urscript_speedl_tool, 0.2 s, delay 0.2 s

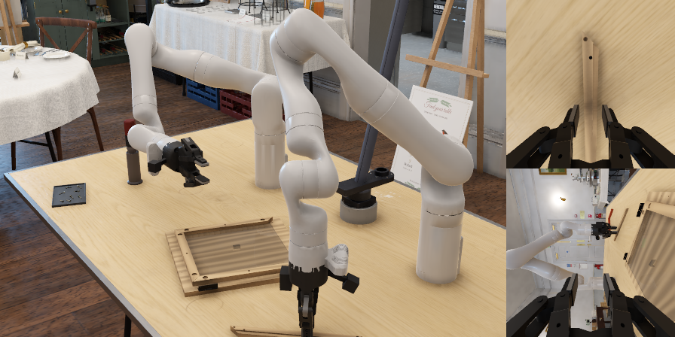R -140 632 1554, 56 0 -83, 0 100 0, 38. L 94 782 1117, 1 100 0, -16 0 -99, 34. Camera 821, -1 37 93, 100 2 0

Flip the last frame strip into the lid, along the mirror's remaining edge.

speedl(in_tool([0.000, 0.000, 0.000, 0.00, 0.00, 0.00]), a=5) # right
rq_move(141) # right
speedl(in_tool([-0.001, 0.000, 0.002, 0.00, 0.00, 0.00]), a=5) # left
rq_move(153) # left
